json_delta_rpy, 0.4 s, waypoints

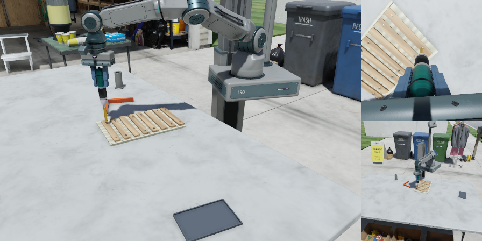R 205 -647 186, 0 0 -100, -36 -93 0, 30. Base. Camera 1304 -560 556, -88 17 -44, 20 98 0

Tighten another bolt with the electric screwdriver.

{"arm": {"position": {"x": -1.6, "y": -3.1, "z": -6.7}, "rotation": {"roll": -0.1, "pitch": 0.0, "yaw": 0.0}, "grip": 0.00}}
